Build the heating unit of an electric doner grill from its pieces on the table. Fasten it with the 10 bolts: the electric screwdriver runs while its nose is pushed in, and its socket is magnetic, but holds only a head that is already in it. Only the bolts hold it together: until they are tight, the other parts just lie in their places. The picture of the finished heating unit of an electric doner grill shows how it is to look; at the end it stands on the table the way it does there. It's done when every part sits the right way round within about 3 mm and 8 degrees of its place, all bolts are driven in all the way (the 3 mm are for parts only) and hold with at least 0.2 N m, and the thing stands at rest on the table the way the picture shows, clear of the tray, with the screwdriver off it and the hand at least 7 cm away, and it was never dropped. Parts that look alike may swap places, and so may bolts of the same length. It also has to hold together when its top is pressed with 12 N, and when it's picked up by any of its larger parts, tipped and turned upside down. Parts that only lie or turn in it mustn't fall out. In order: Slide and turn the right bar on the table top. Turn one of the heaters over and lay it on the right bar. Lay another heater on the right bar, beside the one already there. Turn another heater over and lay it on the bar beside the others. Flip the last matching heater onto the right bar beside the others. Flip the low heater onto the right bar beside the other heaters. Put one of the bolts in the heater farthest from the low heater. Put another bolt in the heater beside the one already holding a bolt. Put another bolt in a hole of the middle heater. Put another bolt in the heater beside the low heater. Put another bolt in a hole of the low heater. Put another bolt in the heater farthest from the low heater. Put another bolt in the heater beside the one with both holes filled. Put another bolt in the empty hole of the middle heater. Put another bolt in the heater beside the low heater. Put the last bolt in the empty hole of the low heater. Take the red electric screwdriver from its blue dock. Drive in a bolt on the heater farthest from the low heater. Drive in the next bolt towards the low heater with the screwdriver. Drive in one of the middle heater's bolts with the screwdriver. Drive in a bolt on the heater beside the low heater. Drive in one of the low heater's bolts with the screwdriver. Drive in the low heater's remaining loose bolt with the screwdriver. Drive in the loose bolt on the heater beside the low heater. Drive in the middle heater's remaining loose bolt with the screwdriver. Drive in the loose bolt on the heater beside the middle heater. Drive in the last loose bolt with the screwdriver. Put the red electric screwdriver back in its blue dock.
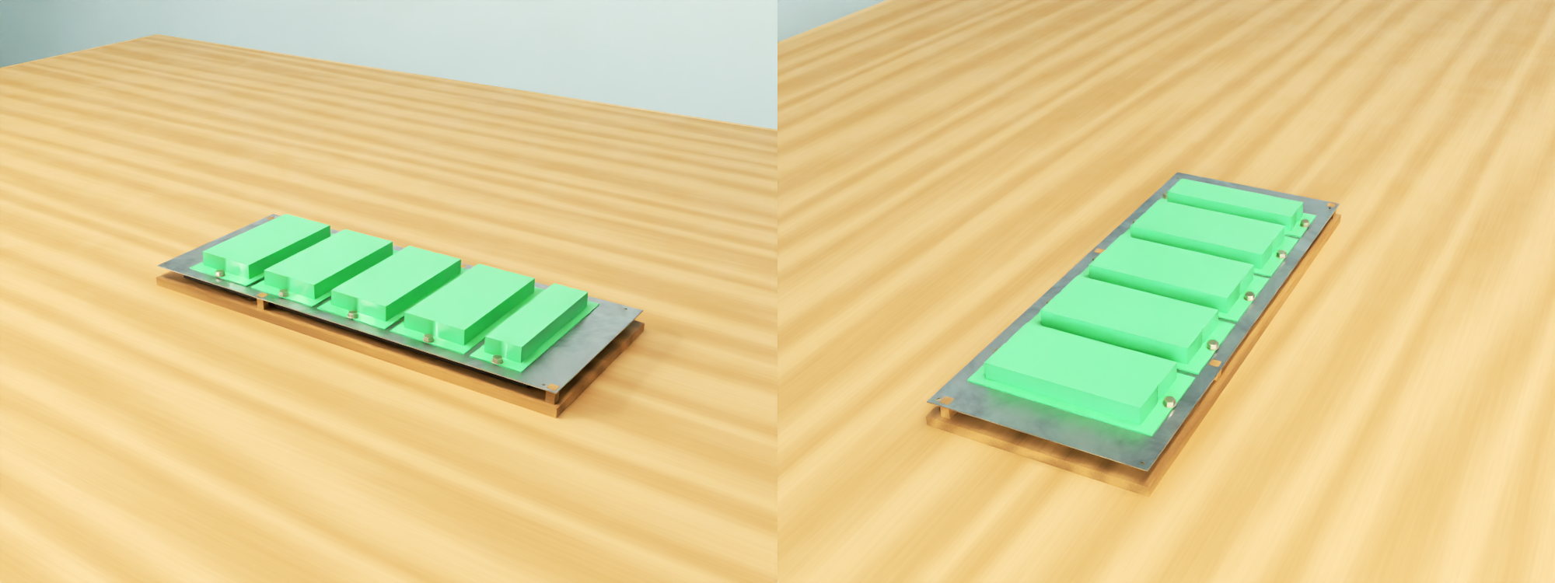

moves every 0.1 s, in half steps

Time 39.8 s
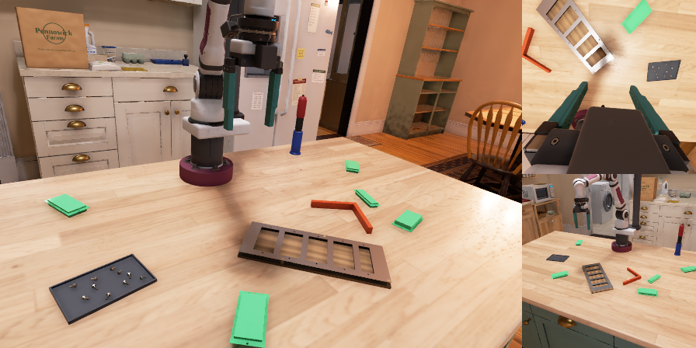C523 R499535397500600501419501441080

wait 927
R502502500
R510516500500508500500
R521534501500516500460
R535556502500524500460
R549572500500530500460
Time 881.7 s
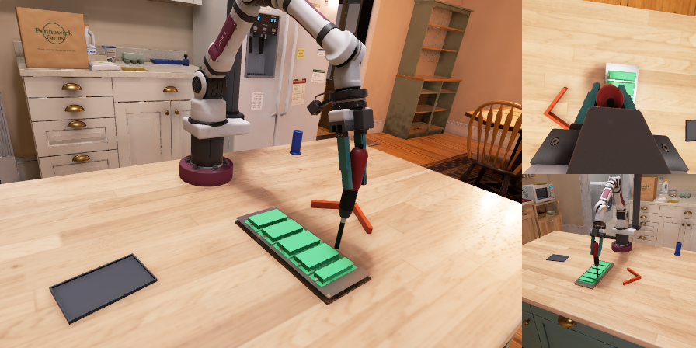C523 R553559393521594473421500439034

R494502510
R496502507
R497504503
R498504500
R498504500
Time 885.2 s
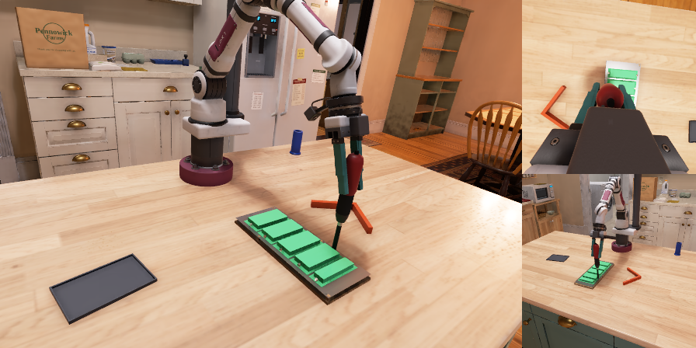C523 R552562394521594473421500439034

hold
R500508500
hold
hold
hold
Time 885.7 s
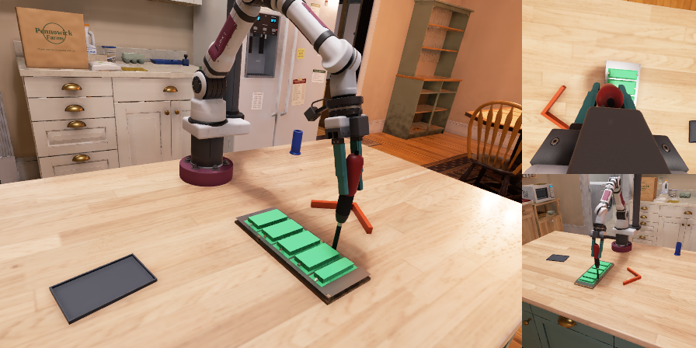C523 R552562394521594473421500439034

hold
hold
hold
hold
hold
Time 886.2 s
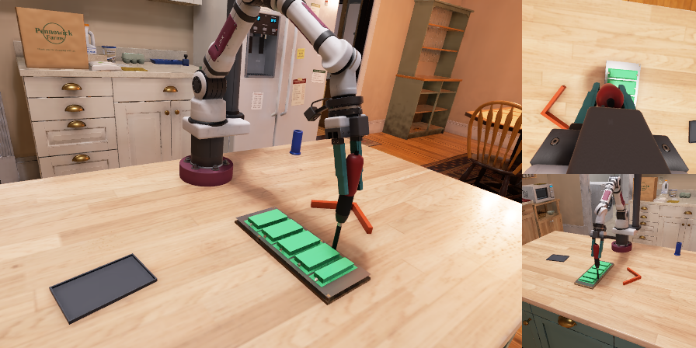C523 R552562394521594474421500439034

hold
hold
hold
hold
hold
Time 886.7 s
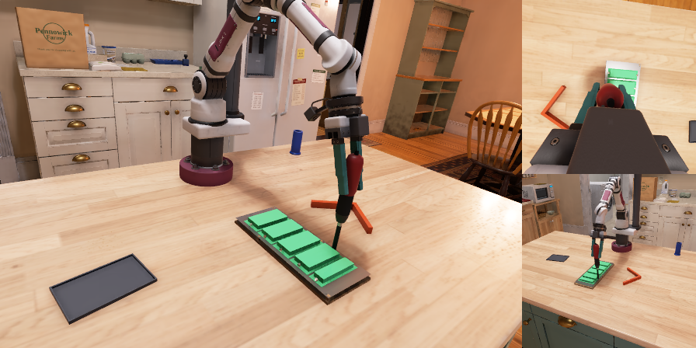C523 R552562394521594474421500439034

hold
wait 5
R500498500
R500488500
R500482500
R501476498
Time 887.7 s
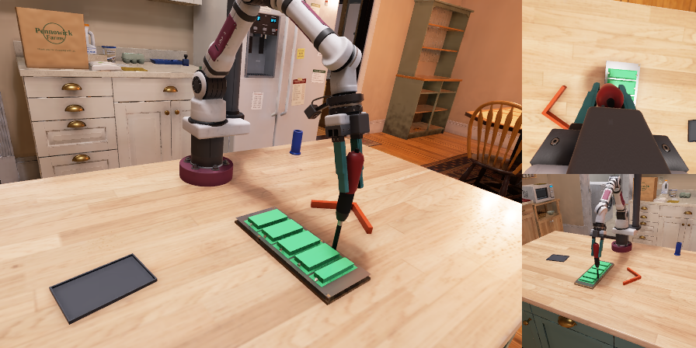C523 R552560394521594473421500439034

R506478492
R514486482
R522494472
R528496464
R528498464
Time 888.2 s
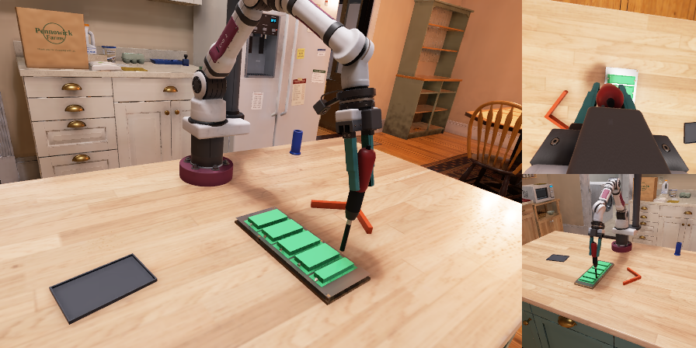C523 R556558389520594474420500439034

R525500467
R519502475
R511502485
R504502493
hold
